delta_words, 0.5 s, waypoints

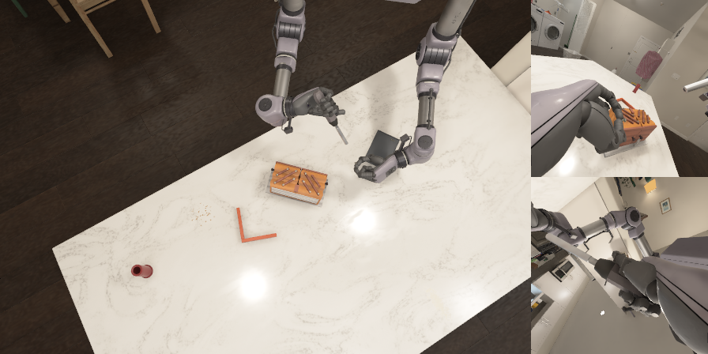R 206 937 467, 60 -46 -66, 73 -1 68, 0, tips 65 96 78, 20 33 76, 5 29 63, -10 28 59, -27 39 71. L 304 1181 399, -86 40 32, 38 9 92, 0, tips 16 -41 107, 21 -52 109, 5 -44 68, -12 -41 60, -27 -39 54. Base. Camera 1358, 0 96 29, 100 0 0

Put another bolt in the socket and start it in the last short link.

R up 1 tipaway 0t500499502i500500494m500503497r500501496l500500498 L left 16 up 10 near 10 tipaway 6 ccw 9t501498499i500504497m500500500r500499499l500500500 B500500500
